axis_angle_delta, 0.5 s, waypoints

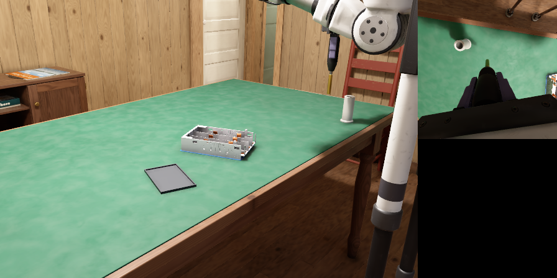R 531 -385 1028, 0 0 -100, -35 94 0, 37. Base. Camera -87 933 1224, 64 -69 -35, -73 -68 0

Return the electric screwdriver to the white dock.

position: -2.6 -10.1 1.1; rotation: -0.84 -0.54 -0.06 0.3; gripper: 0.0
base: 0.0 0.0 0.0
